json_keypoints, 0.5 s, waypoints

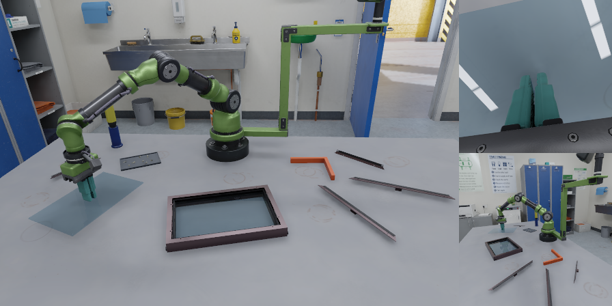R 401 -361 48, 0 0 -100, 95 -32 0, 7. Camera 1145 189 581, -88 -14 -45, -14 99 -4
{"arm": {"points": [401.2, -360.5, 168.4, 387.7, -356.3, 48.4, 413.7, -365.1, 48.3]}}

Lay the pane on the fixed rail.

{"arm": {"points": [405.7, -253.3, 187.7, 395.0, -256.1, 67.8, 414.6, -251.1, 67.6]}}
